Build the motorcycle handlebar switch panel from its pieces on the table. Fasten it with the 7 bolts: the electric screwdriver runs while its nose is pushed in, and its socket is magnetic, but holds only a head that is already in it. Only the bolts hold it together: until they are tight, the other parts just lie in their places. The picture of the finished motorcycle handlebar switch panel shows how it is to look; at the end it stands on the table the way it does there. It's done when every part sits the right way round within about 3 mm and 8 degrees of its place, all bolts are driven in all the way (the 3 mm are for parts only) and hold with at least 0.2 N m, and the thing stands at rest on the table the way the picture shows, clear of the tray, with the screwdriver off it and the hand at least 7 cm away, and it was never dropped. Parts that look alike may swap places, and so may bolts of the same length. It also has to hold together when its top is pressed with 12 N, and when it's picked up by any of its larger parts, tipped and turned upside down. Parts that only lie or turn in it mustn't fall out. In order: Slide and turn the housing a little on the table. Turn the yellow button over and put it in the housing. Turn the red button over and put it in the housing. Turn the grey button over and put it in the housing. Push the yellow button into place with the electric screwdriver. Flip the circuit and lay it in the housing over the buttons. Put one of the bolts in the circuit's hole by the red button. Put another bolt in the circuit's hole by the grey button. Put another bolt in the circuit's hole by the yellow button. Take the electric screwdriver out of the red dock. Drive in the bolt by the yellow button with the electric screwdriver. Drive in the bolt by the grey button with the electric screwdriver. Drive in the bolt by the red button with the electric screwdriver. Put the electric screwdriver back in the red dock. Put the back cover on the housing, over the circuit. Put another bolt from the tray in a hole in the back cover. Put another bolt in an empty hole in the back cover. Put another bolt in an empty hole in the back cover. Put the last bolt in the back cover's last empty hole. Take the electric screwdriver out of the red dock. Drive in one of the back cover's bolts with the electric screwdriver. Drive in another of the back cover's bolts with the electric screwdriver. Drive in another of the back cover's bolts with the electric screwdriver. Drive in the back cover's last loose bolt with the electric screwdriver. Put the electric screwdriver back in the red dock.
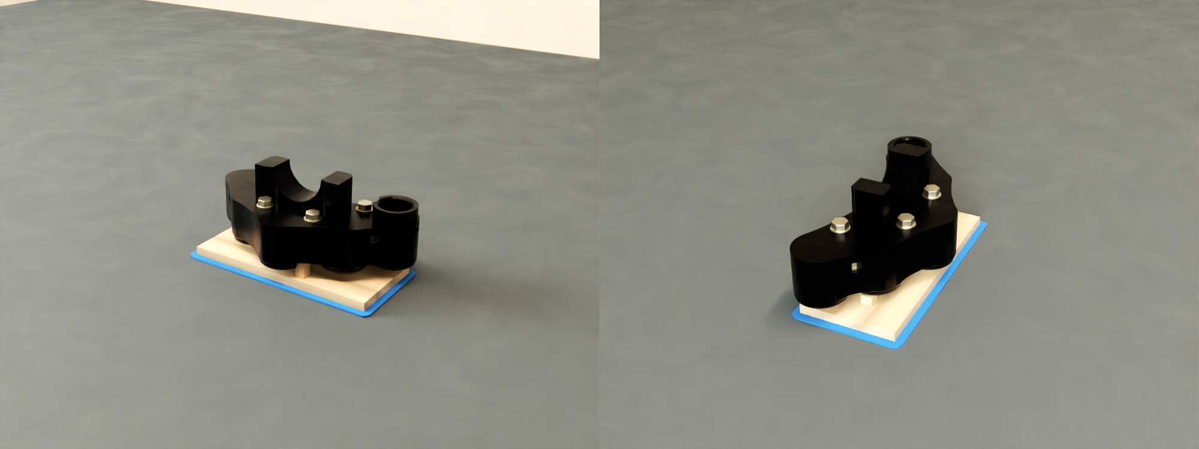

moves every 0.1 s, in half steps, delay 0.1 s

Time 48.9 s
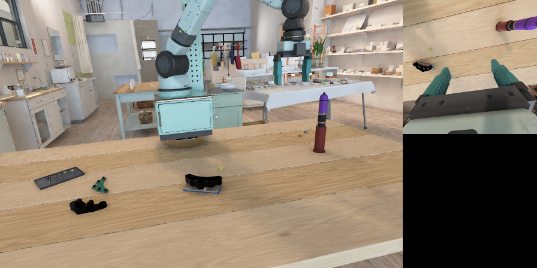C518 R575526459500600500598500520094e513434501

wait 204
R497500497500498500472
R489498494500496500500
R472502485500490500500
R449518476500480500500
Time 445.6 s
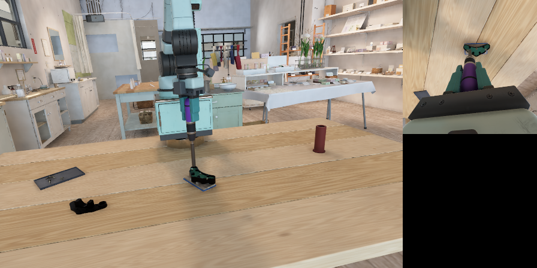C518 R486549437501600500572500431030e479426488

R498508505
R499506503
hold
hold
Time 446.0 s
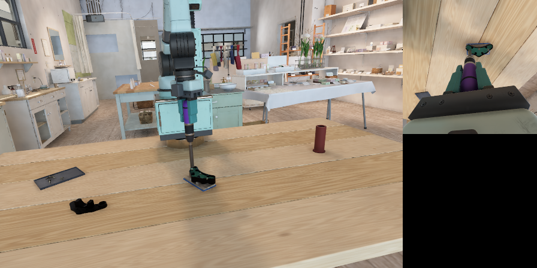C518 R485550438501600501572500430030e479427488

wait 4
R499500498
R497500497
R497500497
R497502499
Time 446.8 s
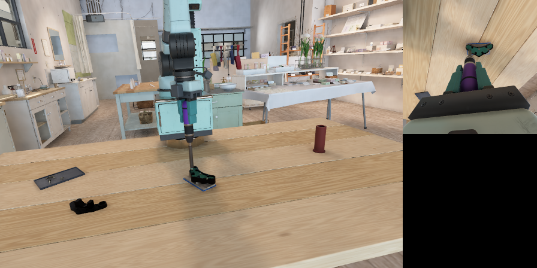C518 R484551438501600501572500430030e478427487

hold
R500502500
R500502500
R500502500
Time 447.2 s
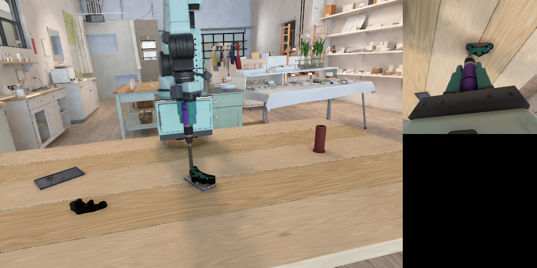C518 R484552438501600501572500430030e479428487

R500502500
R500502500
R500504500
hold
R500506500
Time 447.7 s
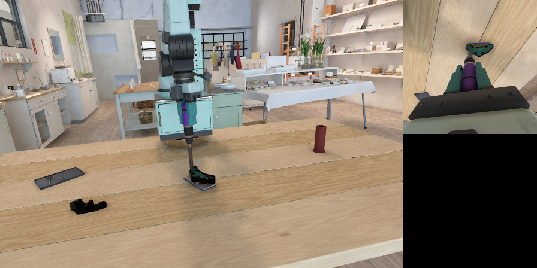C518 R484552438501600501572500430030e478428486

R500506500
R500508500
hold
R500508500
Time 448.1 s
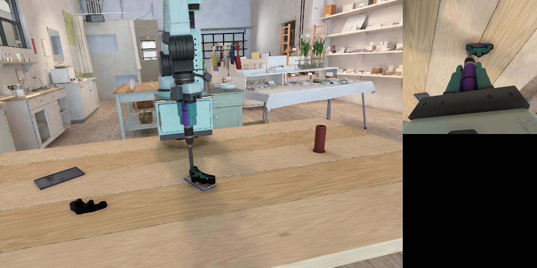C518 R485552438502600501572499430030e478428486

R498508501499500503500
hold
R500506500
hold
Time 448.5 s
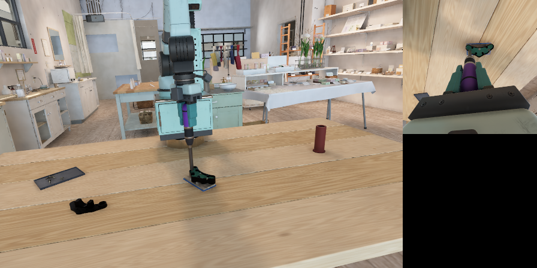C518 R485553438501600501572500430030e479428485

R500508500
hold
hold
R500506500
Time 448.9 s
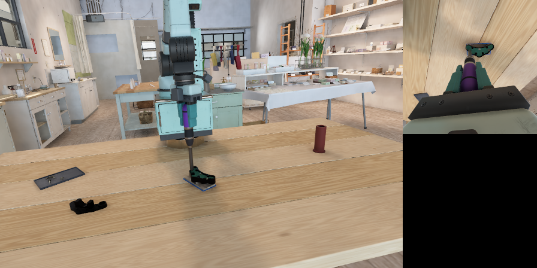C518 R485553438501600501572500430030e479428485

hold
hold
R500506500
R500508500
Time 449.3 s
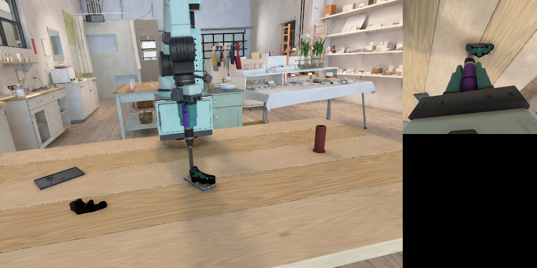C518 R485553438501600501572500430030e479429485

hold
hold
R497506499
hold
